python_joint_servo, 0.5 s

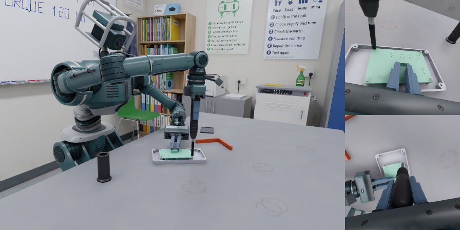R joints 103 14 -90 70 -79 97 22, 525 -43 191, -1 0 -100, 58 -81 -1, 31. L joints 39 39 -64 115 -124 31 -5, 434 -24 35, 36 -83 -43, -92 -39 0, 12. Torso joints 278. Base. Camera 856 -839 379, -46 86 -22, 88 48 2
right.servo_j([1.791, 0.237, -1.574, 1.225, -1.384, 1.692, 0.384])
right.gripper.move(0.031)
left.servo_j([0.688, 0.688, -1.117, 2.004, -2.157, 0.547, -0.082])
left.gripper.move(0.012)
torso.move(0.278)
base.move(0.000, 0.000, 0.000)

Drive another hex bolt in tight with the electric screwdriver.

right.servo_j([1.784, 0.236, -1.579, 1.226, -1.388, 1.688, 0.385])
right.gripper.move(0.000)
left.servo_j([0.689, 0.686, -1.120, 2.001, -2.159, 0.557, -0.079])
